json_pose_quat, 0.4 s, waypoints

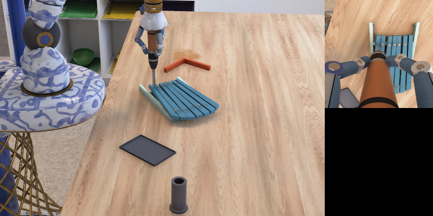R 368 247 181, -1 6 -100, 100 0 -1, 29, tips 0 -24 146, 20 9 145, -16 13 144. Base. Camera 531 -1468 903, -7 87 -48, 100 8 0
{"arm": {"position": [0.368, 0.247, 0.181], "rotation": [0.025, -0.706, -0.708, -0.018], "gripper": 0.029, "thumb": [0.000, -0.024, 0.146], "index": [0.020, 0.009, 0.145], "middle": [-0.016, 0.013, 0.144]}, "base": [0.000, 0.000, 0.000]}

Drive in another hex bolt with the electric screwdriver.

{"arm": {"position": [0.367, 0.247, 0.183], "rotation": [0.028, -0.706, -0.708, -0.014], "gripper": 0.014, "thumb": [0.000, -0.004, 0.136], "index": [-0.005, -0.004, 0.129], "middle": [0.005, -0.003, 0.130]}}
